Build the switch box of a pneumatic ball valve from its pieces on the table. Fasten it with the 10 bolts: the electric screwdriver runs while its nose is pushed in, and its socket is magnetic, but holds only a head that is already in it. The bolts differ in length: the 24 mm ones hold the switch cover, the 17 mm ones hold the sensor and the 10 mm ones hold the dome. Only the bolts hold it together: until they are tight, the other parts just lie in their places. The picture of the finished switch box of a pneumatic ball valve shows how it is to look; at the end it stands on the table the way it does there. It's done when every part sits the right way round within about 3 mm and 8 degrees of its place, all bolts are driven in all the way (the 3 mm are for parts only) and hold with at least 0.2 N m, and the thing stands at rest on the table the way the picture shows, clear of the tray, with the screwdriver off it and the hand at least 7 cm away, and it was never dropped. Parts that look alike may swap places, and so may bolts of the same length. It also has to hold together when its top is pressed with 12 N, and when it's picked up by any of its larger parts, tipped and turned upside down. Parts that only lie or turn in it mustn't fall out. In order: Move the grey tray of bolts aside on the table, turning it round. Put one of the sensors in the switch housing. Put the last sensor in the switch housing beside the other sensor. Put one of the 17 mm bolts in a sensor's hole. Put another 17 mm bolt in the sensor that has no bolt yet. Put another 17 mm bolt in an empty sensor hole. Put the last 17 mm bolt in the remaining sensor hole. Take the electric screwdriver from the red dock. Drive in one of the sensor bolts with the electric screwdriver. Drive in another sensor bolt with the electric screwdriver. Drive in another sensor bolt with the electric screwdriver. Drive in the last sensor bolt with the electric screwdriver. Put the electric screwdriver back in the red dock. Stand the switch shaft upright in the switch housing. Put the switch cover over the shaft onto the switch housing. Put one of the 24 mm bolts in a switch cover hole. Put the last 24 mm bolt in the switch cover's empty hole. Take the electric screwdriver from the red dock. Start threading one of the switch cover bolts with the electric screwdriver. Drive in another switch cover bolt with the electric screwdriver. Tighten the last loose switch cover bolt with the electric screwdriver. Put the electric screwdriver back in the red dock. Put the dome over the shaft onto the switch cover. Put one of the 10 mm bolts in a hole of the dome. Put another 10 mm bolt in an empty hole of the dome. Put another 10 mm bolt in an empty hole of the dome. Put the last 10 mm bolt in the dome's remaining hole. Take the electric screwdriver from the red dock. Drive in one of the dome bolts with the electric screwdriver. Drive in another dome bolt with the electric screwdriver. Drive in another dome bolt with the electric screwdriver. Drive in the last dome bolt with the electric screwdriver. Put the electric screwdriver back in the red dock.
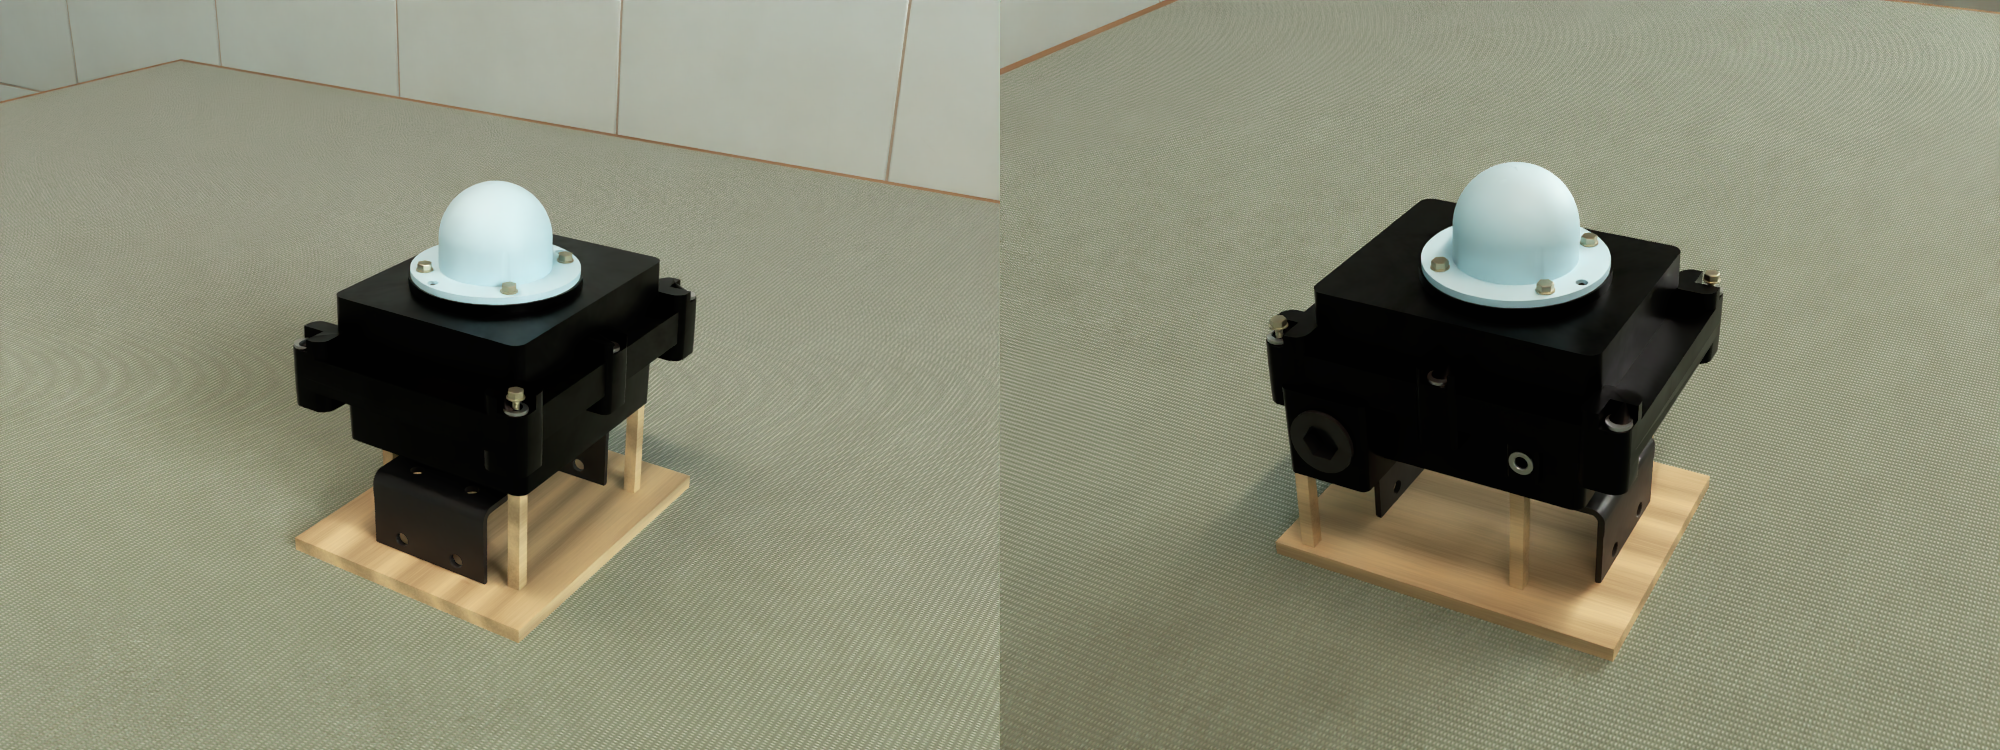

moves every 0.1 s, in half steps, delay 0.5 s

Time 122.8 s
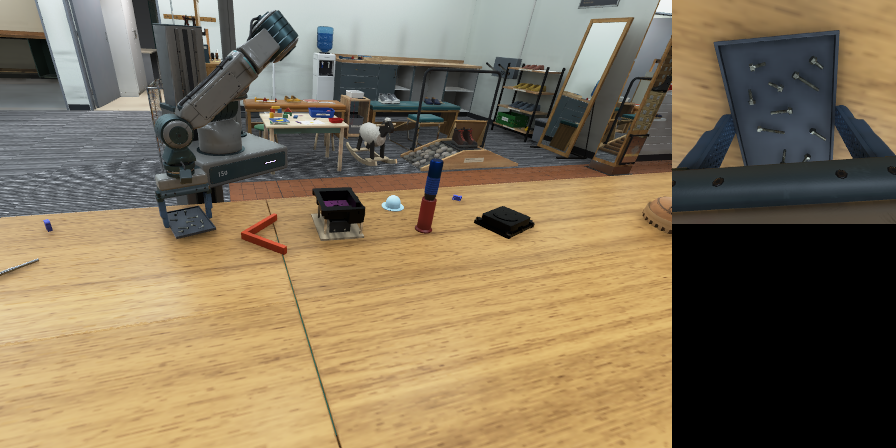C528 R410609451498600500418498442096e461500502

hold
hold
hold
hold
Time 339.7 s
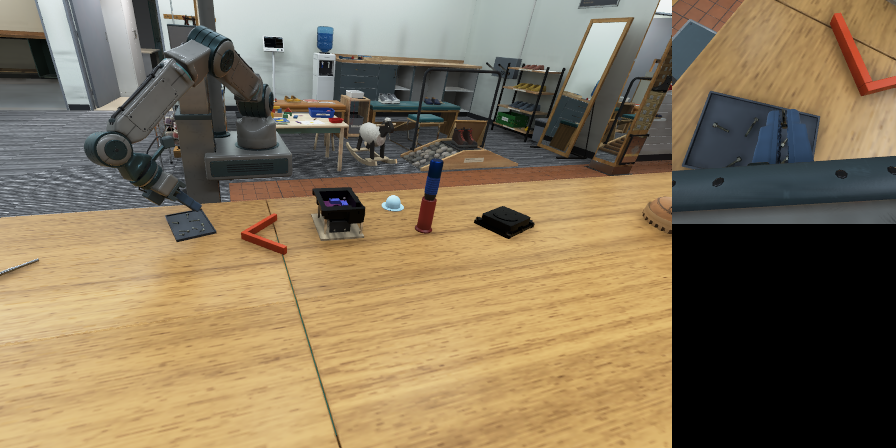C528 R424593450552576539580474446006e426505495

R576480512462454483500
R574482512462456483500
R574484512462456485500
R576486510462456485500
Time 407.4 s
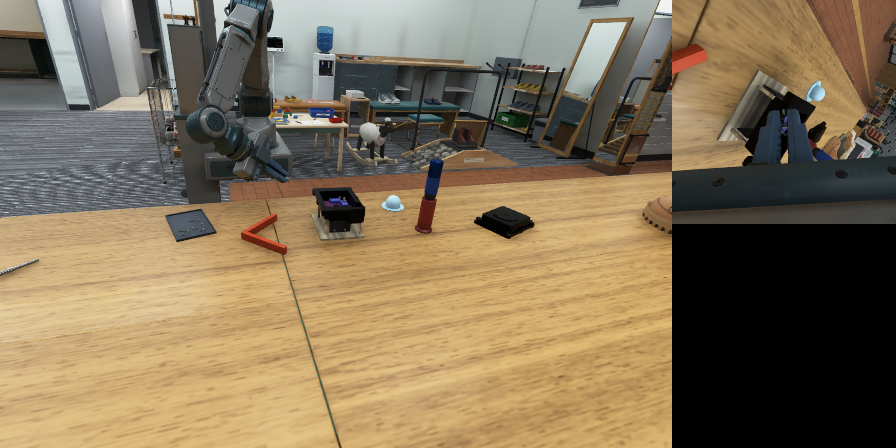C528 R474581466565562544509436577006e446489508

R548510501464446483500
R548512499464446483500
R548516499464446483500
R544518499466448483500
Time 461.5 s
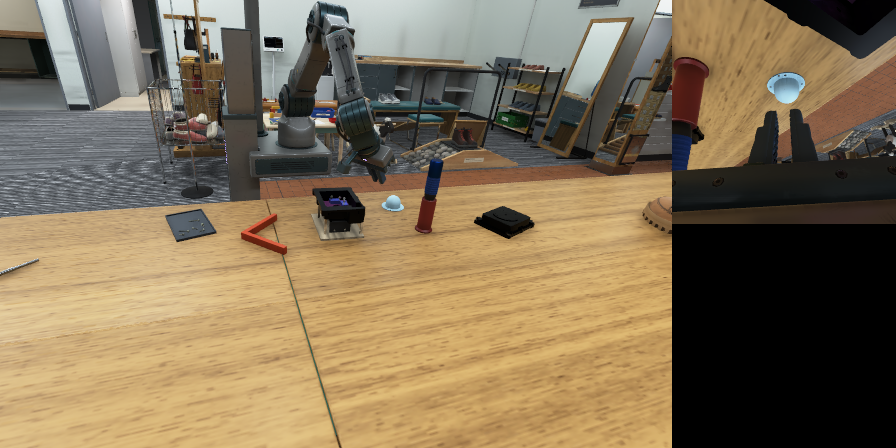C528 R534583477536579550421497561011e494491521

hold
hold
hold
hold
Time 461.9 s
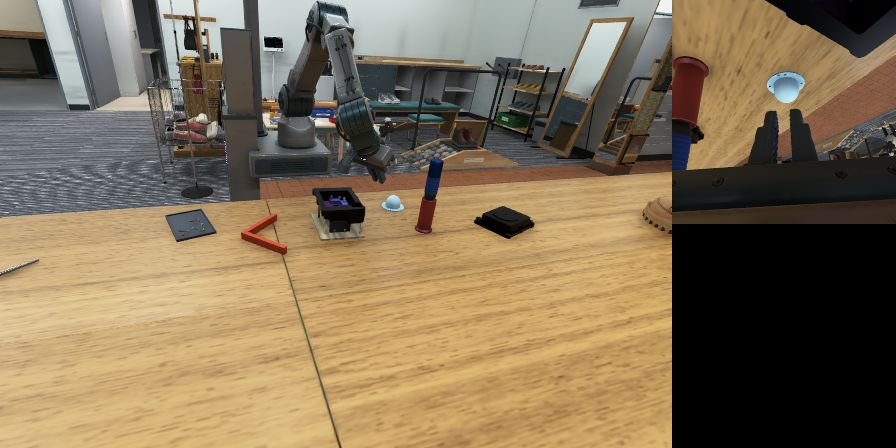C528 R534583477536578550421497561011e494491521

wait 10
R502496500500502500500
R504488498500506502500
R510476496498512506500
R518462494496520512500
R528452491494530518500
R538448487493540524500
R542448483493546526507
R547452479491548528500
R547460479491550528520
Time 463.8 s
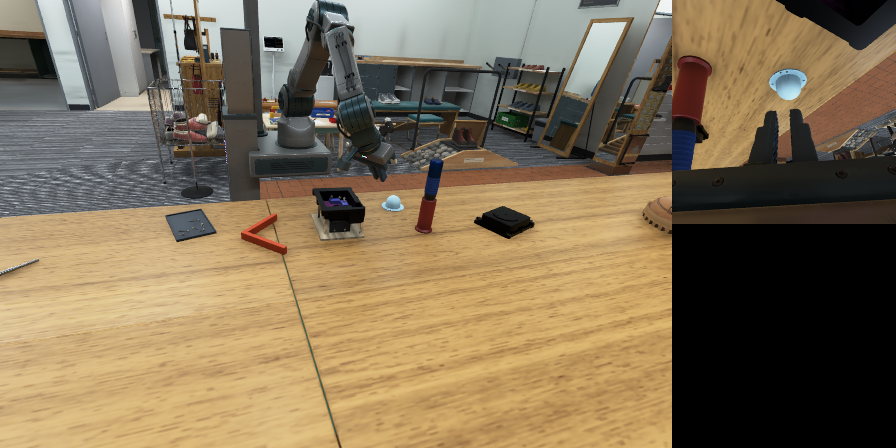C528 R536578476537581546426495568011e495488524

R549466479491552528500
R547470479491552528516
R547472479491550530500
R547478479491550530509
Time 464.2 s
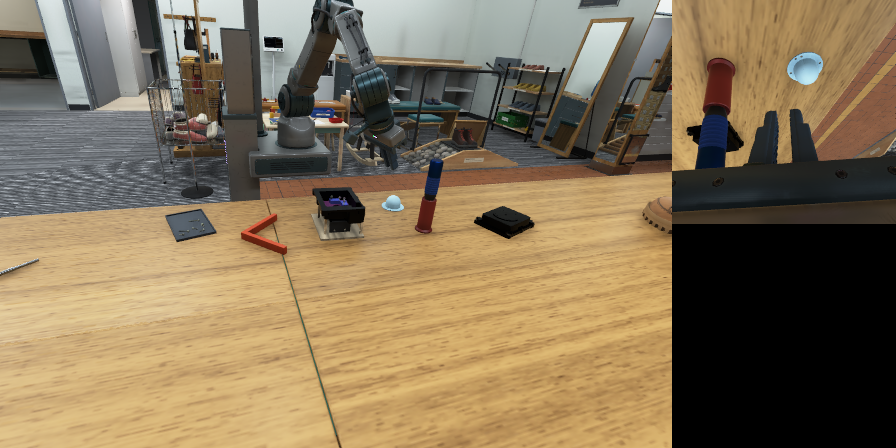C528 R544568473534589531452488587018e500482533

R547480479491550528500
R545484479491548526500
R538490481493542524500
R532498485496534520500
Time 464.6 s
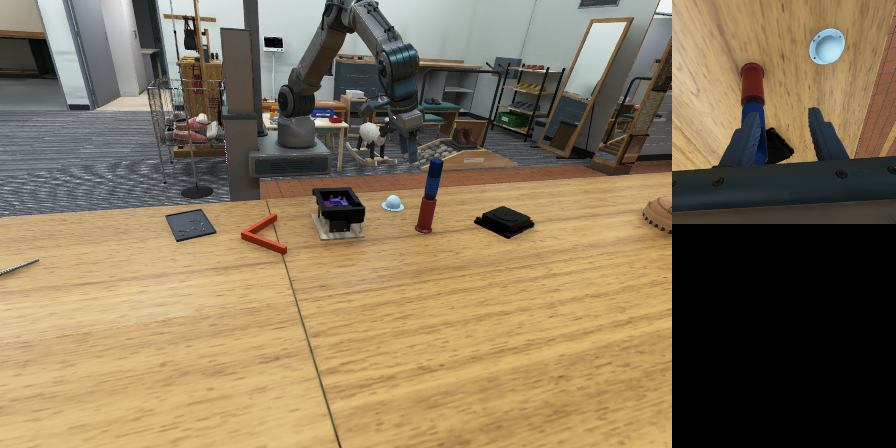C528 R554561469523596515488488599049e509483540

R520500490496524514500
R512500494498514508505
hold
hold
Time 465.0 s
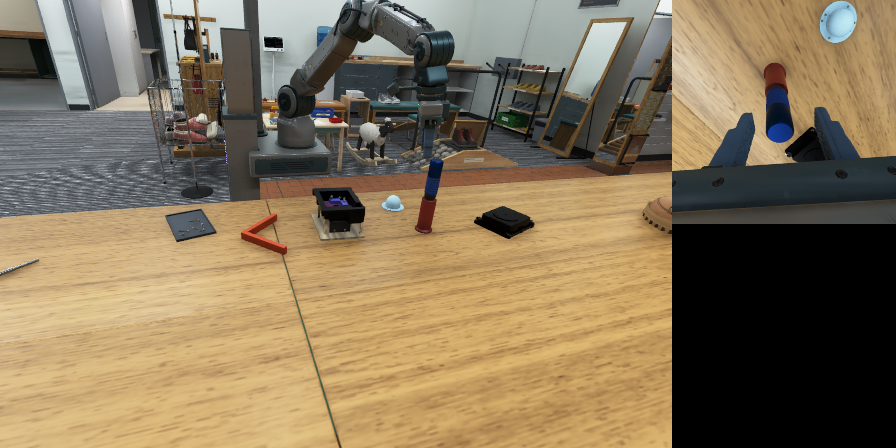C528 R563558466510599505519493598058e520490541

R498500500500500500497
hold
hold
hold
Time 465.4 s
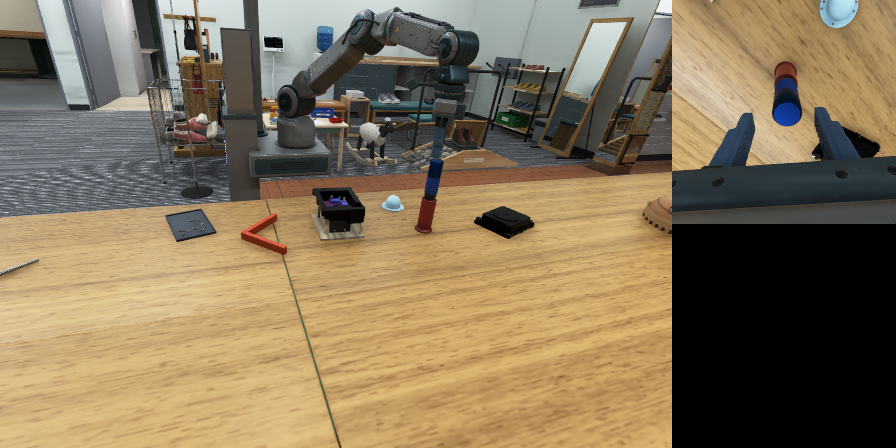C528 R567557464501600502534498594063e524495539

hold
hold
hold
hold
hold
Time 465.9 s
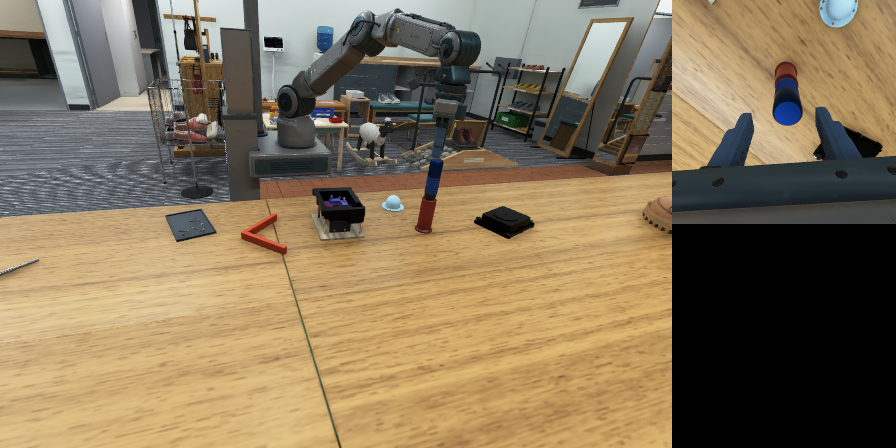C528 R567558464501600502535498594060e524495539

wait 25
R500500500500500500497
R502504500
R504510500500500500493
R506524502
R504536504
R504550504
R502558502
R500562500
R498560500500500500503
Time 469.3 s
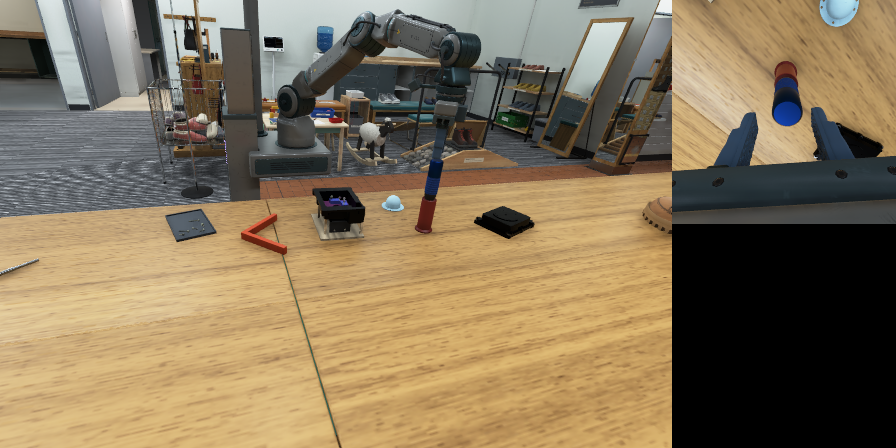C528 R568560464501600502535498594052e525496539

R500554502
R500548502500500500495e514516500
R500534500
R498522500
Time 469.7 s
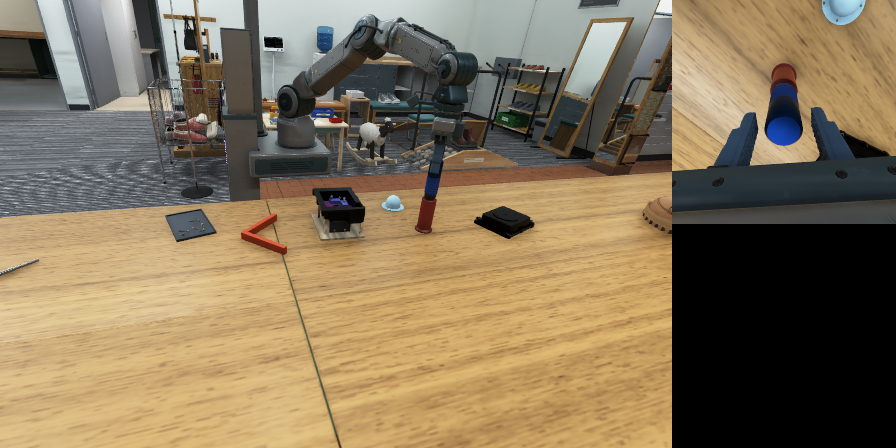C528 R568573465501600502534498594052e527498539

hold
hold
hold
R500500500
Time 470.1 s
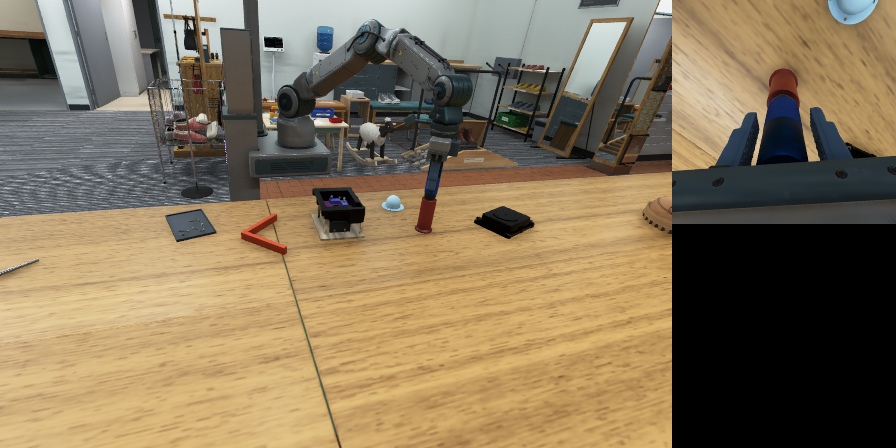C528 R568581465501600502534498594050e529501539

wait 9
R500504500
R502506500
R502508500
R500508500
R500500500
hold
